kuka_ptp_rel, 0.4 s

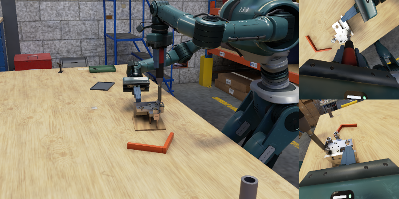R joints 51 14 -61 59 117 -57 97, 528 68 844, -6 93 -37, 100 6 0, 0. L joints 88 29 -79 99 -89 101 28, 446 91 991, -1 0 -100, -68 -74 0, 31. Torso joints 373. Base. Camera 585 1378 1267, -7 -95 -31, -100 7 1

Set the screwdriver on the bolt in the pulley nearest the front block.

R: PTP_REL {A1 0.00, A2 0.02, A3 -0.01, A4 0.05, A5 -0.01, A6 0.02, A7 0.03}
L: PTP_REL {A1 -0.07, A2 0.19, A3 0.04, A4 0.71, A5 0.06, A6 -0.01, A7 0.52}
L: GRIP(0.2)
